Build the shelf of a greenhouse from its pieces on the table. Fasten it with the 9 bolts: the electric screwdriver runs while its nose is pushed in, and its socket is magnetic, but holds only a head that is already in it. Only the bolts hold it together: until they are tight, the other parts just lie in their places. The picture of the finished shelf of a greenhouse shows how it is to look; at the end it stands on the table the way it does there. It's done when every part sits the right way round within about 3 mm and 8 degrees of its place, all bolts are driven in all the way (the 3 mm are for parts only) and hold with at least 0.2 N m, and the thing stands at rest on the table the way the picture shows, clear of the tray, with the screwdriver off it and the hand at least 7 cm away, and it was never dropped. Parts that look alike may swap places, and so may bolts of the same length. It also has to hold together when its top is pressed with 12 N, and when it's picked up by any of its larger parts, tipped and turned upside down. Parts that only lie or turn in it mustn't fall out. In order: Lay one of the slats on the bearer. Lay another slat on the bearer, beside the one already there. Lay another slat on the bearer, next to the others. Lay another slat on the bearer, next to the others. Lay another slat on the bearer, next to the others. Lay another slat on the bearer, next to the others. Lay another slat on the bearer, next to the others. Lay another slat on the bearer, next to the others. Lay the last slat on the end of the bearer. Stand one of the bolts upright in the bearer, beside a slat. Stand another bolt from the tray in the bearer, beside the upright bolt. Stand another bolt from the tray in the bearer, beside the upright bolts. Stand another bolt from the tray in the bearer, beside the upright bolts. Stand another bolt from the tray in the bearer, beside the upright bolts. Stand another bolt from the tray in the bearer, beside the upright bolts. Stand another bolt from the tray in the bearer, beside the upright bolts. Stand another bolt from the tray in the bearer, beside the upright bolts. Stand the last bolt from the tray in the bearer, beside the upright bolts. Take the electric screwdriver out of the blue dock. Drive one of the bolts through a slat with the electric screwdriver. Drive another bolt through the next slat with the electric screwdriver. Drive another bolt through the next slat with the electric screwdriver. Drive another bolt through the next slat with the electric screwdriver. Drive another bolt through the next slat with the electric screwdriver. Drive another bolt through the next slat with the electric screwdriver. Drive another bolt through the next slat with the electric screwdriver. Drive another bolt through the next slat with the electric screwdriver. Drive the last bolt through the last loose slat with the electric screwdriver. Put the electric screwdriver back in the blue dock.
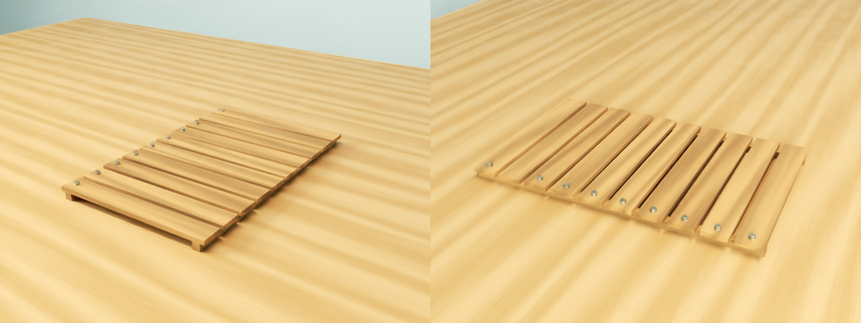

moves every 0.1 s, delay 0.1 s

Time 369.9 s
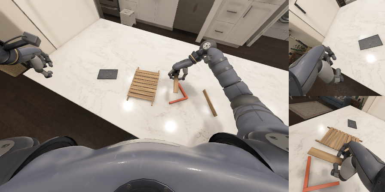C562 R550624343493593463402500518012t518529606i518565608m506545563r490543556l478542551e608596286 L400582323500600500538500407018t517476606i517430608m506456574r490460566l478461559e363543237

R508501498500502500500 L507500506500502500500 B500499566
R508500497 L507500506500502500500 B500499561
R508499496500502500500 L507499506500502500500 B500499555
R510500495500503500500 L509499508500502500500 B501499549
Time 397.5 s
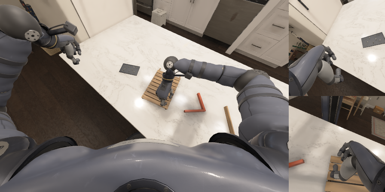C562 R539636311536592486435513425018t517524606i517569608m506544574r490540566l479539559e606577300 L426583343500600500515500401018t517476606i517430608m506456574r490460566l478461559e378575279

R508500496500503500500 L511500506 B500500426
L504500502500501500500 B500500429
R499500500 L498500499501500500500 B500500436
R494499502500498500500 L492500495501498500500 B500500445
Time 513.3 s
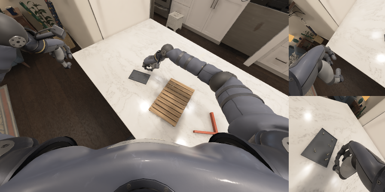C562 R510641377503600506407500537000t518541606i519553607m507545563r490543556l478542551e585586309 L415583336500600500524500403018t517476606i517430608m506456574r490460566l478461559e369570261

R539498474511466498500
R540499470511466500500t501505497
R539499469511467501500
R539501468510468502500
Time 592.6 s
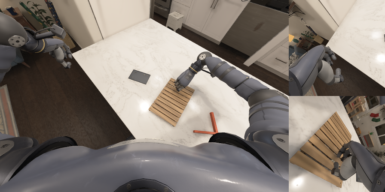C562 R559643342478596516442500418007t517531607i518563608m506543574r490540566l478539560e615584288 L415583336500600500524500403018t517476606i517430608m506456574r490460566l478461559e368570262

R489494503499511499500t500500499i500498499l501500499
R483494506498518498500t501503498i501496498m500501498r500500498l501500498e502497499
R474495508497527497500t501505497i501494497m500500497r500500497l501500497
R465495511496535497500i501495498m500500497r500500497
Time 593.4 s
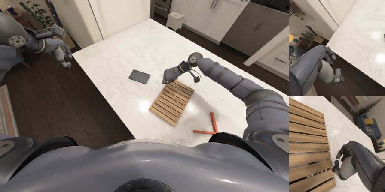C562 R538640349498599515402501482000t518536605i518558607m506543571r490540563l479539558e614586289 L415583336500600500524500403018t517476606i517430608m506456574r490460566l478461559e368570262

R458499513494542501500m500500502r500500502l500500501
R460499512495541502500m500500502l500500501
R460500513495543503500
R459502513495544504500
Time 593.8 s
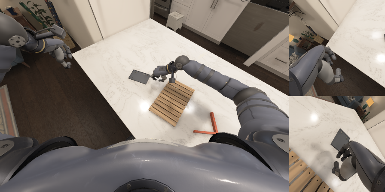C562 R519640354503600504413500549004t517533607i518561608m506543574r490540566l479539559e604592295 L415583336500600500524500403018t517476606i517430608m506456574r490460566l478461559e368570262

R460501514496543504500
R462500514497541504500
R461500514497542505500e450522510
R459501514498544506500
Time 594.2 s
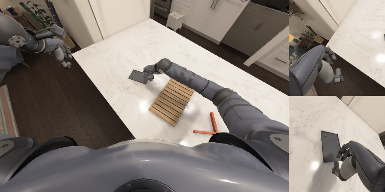C562 R502640360495600497457500590004t517533607i518561608m506543574r490540566l479539559e585601299 L415583336500600500524500403018t517476606i517430608m506456574r490460566l478461559e368570262

R460500514499543506500
R463501513500540505500
R468504511501536504500
R473508508501531504500e450502500
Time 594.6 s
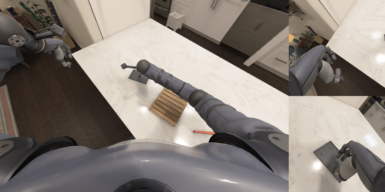C562 R486641365486599502513500599004t517533607i518561608m506543574r490540566l479539559e560607300 L415583336500600500524500403018t517476606i517430608m506456574r490460566l478461559e369570262

R481511505501522503500
R489511503501513501500
R496510501501506500500
R499506500
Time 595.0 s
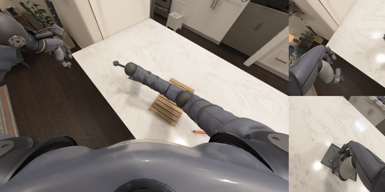C562 R481645367484599506535500594004t517533607i518561608m506543574r490540566l479539559e550607300 L415583336500600500524500403018t517476606i517430608m506456574r490460566l478461559e369570262

R501504500
hold
hold
hold
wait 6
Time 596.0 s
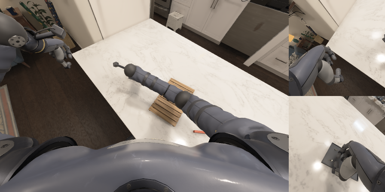C562 R481646367484599507535499594004t517533607i518561608m506543574r490540566l479539559e549608299 L415583336500600500524500403018t517476606i517430608m506456574r490460566l478461559e369570262

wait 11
R497502501500498500500
R492505502500494500500
R490508503500492500500e499495505
R491510503500492500500e502492508
R494509503500489500500
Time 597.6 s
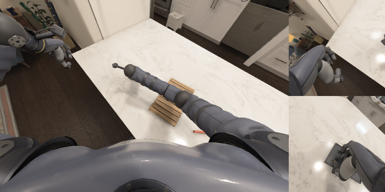C562 R478648368484599505529500596004t517533607i518561608m506543574r490540566l479539559e549607300 L415583336500600500524500403018t517476606i517430608m506456574r490460566l478461559e369570262

R498506502500485501500
R501503503500481501500
R501503503500479500500e518495506
R501504502500481500500
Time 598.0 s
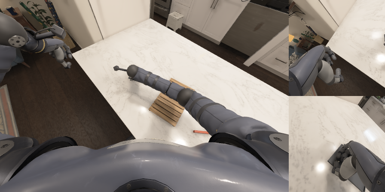C562 R476651369483599501504500600003t518534606i518561608m506543574r490540566l479539559e555604303 L415583336500600500524500403018t517476606i517430608m506456574r490460566l478461559e368570262

R501504501500486500500
R500504501500493500500
Rt500498501
hold
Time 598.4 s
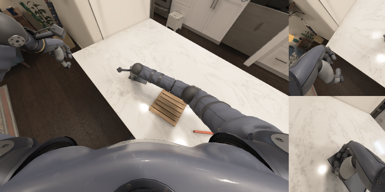C562 R476651370483599498487500599003t518534606i518561608m506543574r490540566l479539559e557603304 L415583336500600500524500403018t517476606i517430608m506456574r490460566l478461559e368570262

hold
Rt499499501i500499500
Rt499500500i500498499
Rt500503499i501496498m500500499r500500498l500500499
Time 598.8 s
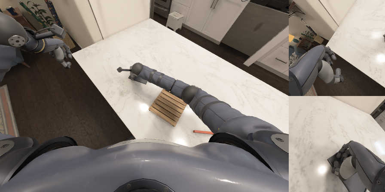C562 R476651370483599498487500599003t518534606i518561608m506543574r490540566l479539559e557603304 L415583336500600500524500403018t517476606i517430608m506456574r490460566l478461559e368570262

Rt500506498i501494497m500500497r500500497l501500497
R501503499500500500500
Rt500504499i500496499m500500497r500500497l501501497
R500500500m500500497r500500497l500500497
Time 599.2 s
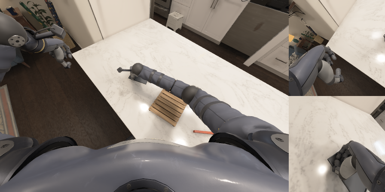C562 R476652370483599498487500599000t518539604i519555606m506543571r490540564l479539557e557603304 L415583336500600500524500403018t517476606i517430608m506456574r490460566l478461559e368570262

Rt500502500i500498500m500500497l500500498
Rt500503499i500497499m500500497r500500497l500500498
Rm500500497l500501498
Rt500504499i500497499m500500497r499501497l500501498
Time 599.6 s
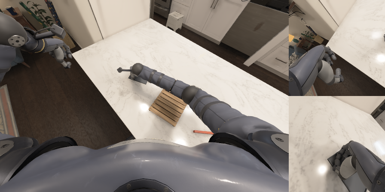C562 R476652370483599498487500599000t518540604i519554606m506543568r491540560l479539554e557603304 L415583336500600500524500403018t517476606i517430608m506456574r490460566l478461559e369570262

Rm500500497l500501498
Ri501496499m500501498
R500501500r500501499l500501499
R500502500t501505498i501495498m500501499
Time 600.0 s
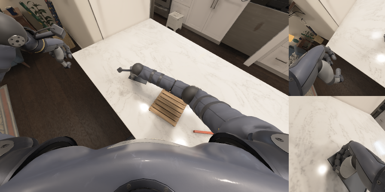C562 R476652370483599498487500599000t518540605i519553607m506544564r490541557l478541552e557603304 L415583336500600500524500403018t517476606i517430608m506456574r490460566l478461559e369570262

Rm500501499r500501499l500501499
Rr500501499
hold
Rr500501499
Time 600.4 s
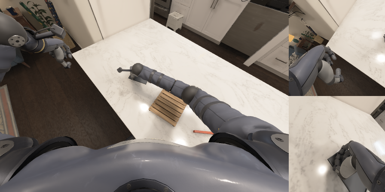C562 R476652370483599498487499599000t518540605i519553607m506545563r490543556l478542551e557603304 L415583336500600500524500403018t517476606i517430608m506456574r490460566l478461559e368570262

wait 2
R501501500
R501499500
R501496500
R501493500
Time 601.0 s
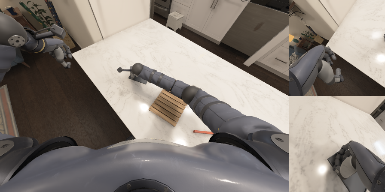C562 R476651370483599498487500599000t518540605i519553607m506545563r490543556l478542551e557603304 L415583336500600500524500403018t517476606i517430608m506456574r490460566l478461559e369570262

R501489500
R500486500
R499488500
hold
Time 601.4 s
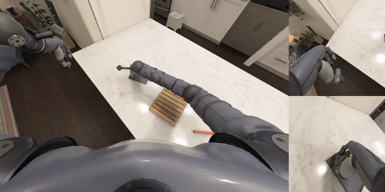C562 R476646370483599498487499599000t518540605i519553607m506545563r490543556l478542551e558602305 L415583336500600500524500403018t517476606i517430608m506456574r490460566l478461559e369570262

hold
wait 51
R501497499
R501493499500499500500
R505489501500496499500
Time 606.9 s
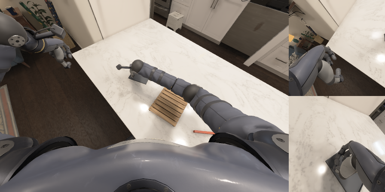C562 R477646370483599498487500599000t518540605i519553607m506545563r490543556l478542551e558602305 L415583336500600500524500403018t517476606i517430608m506456574r490460566l478461559e369570262

R510488503500493498500
R520489505500487496500
R529490505501480495500
R537494506503474493500
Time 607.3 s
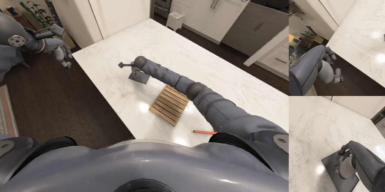C562 R481641371487599497476500597000t518540605i519553607m506545563r490543556l478542551e563599307 L415583336500600500524500403018t517476606i517430608m506456574r490460566l478461559e369570262

R540499506504470493500e539482503
R542500507504469493500
R542499506505469493500
R540500502506470494500
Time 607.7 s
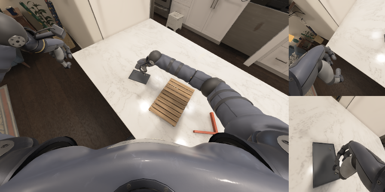C562 R498640373498600499439500579000t518540605i519553607m506545563r490543556l478542551e579592308 L415583336500600500524500403018t517476606i517430608m506456574r490460566l478461559e368570261

R538500497507471495500
R538500489507470495500
R538500483508469496500
R537501477508469497500
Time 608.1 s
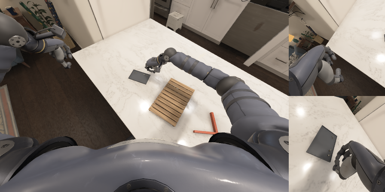C562 R514640373505599510411500546000t518540605i519553607m506545563r490543556l478542551e593587305 L415583336500600500524500403018t517476606i517430608m506456574r490460566l478461559e368570261

R537501473508468498500
R537500471509468499500
R538501471509468500500
R536501473508469501500
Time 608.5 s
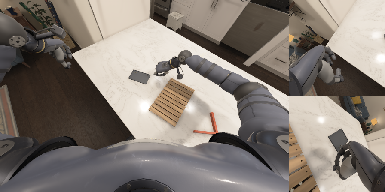C562 R532640361499597526400500496000t518541605i519553607m506545563r490543556l478542551e610585293 L415583336500600500524500403018t517476606i517430608m506456574r490460566l478461559e368570261

R535502474507470501500
R536503475507470502500
R538503474508469503500
R538503474507469504500
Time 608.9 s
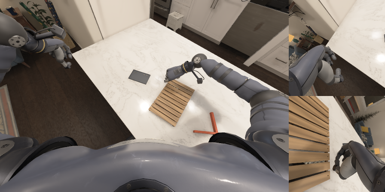C562 R545640352485593533409500459000t518541605i519553607m506545563r490543556l478542551e617584286 L415583336500600500524500403018t517476606i517430608m506456574r490460566l478461559e368570261

R536503475506470505500e513493486
R530506479504475505500
R523510484503481504500
R514512491501488502500
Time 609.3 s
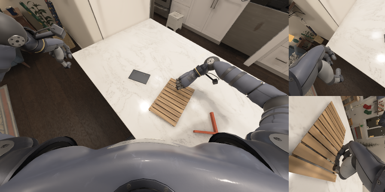C562 R559640342465588532433500426000t518541605i519553607m506545563r490543556l478542551e623581279 L415582336500600500524500403018t517476606i517430608m506456574r490460566l478461559e368570262

R507512496500493501500
R503510498500497500500
R501507499t502505497
hold
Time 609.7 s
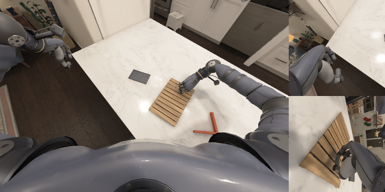C562 R563645339458586528443500418000t518541605i519553607m506545563r490543556l478542551e623583279 L415582336500600500524500403018t517476606i517430608m506456574r490460566l478461559e368570262

hold
Rt501505497
hold
hold
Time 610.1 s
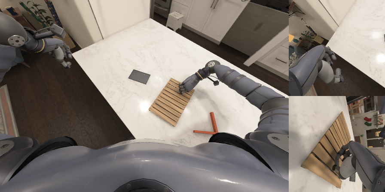C562 R563646339459587528443500418000t519540605i519553607m506545563r490543556l478542551e623583279 L415583336500600500524500403018t517476606i517430608m506456574r490460566l478461559e368570262

hold
hold
hold
hold
hold
hold
hold
Rt500505497
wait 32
Rt499505497
hold
hold
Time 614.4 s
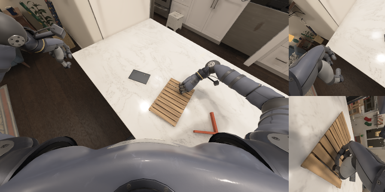C562 R563646339459587528443500418000t519540605i519553607m506545563r490543556l478542551e623583279 L415583336500600500524500403018t517476606i517430608m506456574r490460566l478461559e368570262

R500501500
R501502500
R501503499
R501504499
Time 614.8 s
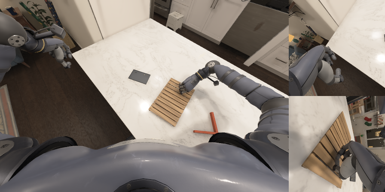C562 R563646339459587528443500418000t518541605i519553607m506545563r490543556l478542551e622583279 L415583336500600500524500403018t517476606i517430608m506456574r490460566l478461559e368570262

R500503500
R499502501
hold
R500501500
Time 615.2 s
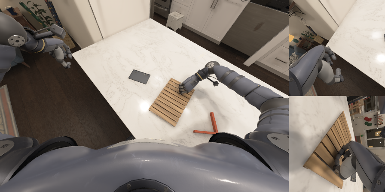C562 R563647339459587528443500418000t518541605i519553607m506545563r490543556l478542551e622584279 L415582336500600500524500403018t517476606i517430608m506456574r490460566l478461559e368570262

hold
hold
hold
hold
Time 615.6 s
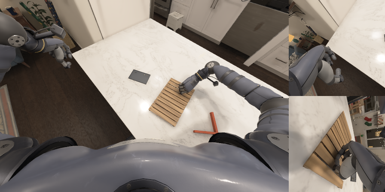C562 R563647339459587528443500418000t518540605i519553607m506545563r490543556l478542551e622584279 L415583336500600500524500403018t517476606i517430608m506456574r490460566l478461559e369570262

hold
hold
Rt500503499i500498499
Rt500501500i500499500
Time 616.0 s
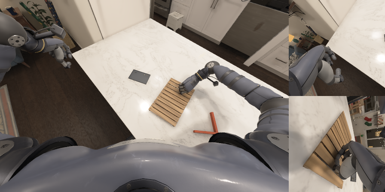C562 R563647339459587528443500418000t518540605i519553607m506545563r490543556l478542551e622584279 L415583336500600500524500403018t517476606i517430608m506456574r490460566l478461559e369570262

Rt500499500i500501500
Rt500497500i500503500
hold
Rt500498500
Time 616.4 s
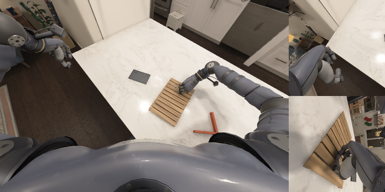C562 R563648339459587528443500418000t518538605i519555607m506545563r490543556l478542551e622584279 L415583336500600500524500403018t517476606i517430608m506456574r490460566l478461559e369570262

Rt500494501i499507501m500499502r500499502l500499501
Rt500492501i499508501m500499506r500499504l500498504
Rt500492501i499508501r500498507l501498506
Ri499506501m500500506l500500504
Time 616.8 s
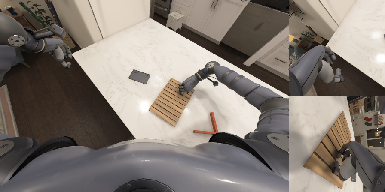C562 R563648339459587528443500418005t518533606i518561607m506544567r490542559l478540553e622584279 L415583336500600500524500403018t517476606i517430608m506456574r490460566l478461559e369570262

R499499500499500499500t500495501i499505501m500500506r500500502l500500502
R499497500498500496500r500500502l500500502
R497494502496500494500t500500501i499501501r500500502
R495491503494500491500t500503500i500497500m500500501r500499503
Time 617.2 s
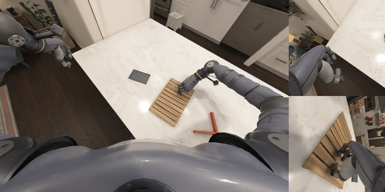C562 R563647339462589527443500418013t518527607i517566608m506544573r490541563l478540557e622584279 L415582336500600500524500403018t517476606i517430608m506456574r490460566l478461559e368570262

R494490503492500489500r500500502l500500501
R494490504493500489500t500503499l501499502
R496493504494500492500i500498500
R498497502497500496500
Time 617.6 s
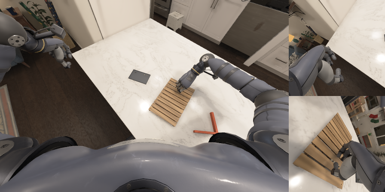C562 R561643340476595517443501418008t518531606i518564608m506543574r490540566l479539559e618582286 L415583336500600500524500403018t517476606i517430608m506456574r490460566l478461559e369570262

hold
hold
hold
hold
hold
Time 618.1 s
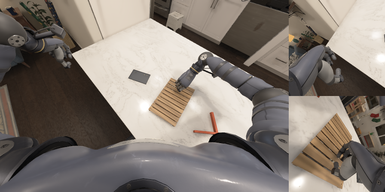C562 R561643341478596516443500418007t518532606i518563608m506543574r490540566l479539560e617582288 L415583336500600500524500403018t517476606i517430608m506456574r490460566l478461559e368570262

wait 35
R501497500
R501494500
R501488501500502500500
R502482502499505500500
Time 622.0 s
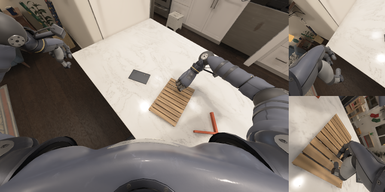C562 R561641341478596516443500418007t518532606i518563608m506543574r490540566l479539560e617582287 L415583336500600500524500403018t517476606i517430608m506456574r490460566l478461559e368570262

R504476506499512499500
R505472511499521498500e511485494
R508470516498531498500
R511471521497538498500
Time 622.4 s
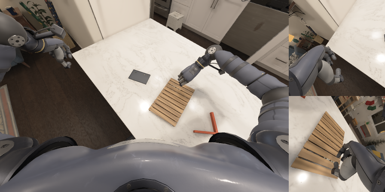C562 R563631344484597519425500434007t518532606i518563608m506543574r490540566l479539560e621578286 L415583336500600500524500403018t517476606i517430608m506456574r490460566l478461559e368570262

R512473523496540499500
R511474523496540499500
R511473522496541499500
R511472522496543500500e510483491
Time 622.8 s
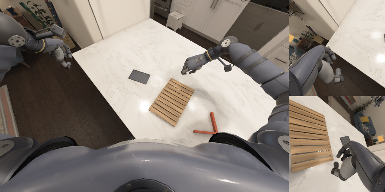C562 R568619354498598519401500486007t518532606i518563608m507543574r490540566l479539560e625572281 L415583336500600500524500403018t517476606i517430608m506456574r490460566l478461559e368570262

R511471517496544501500
R510471508496544501500
R509471498496543502500
R508471490497542503500
